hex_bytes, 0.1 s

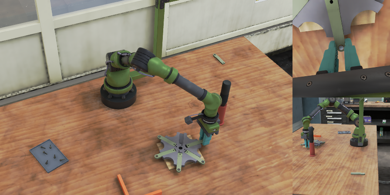R 275 1258 1110, -2 100 -1, -39 0 92, 17. Camera 1290, 2 68 74, 100 -3 0

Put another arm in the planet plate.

8097FF816800800800FEE
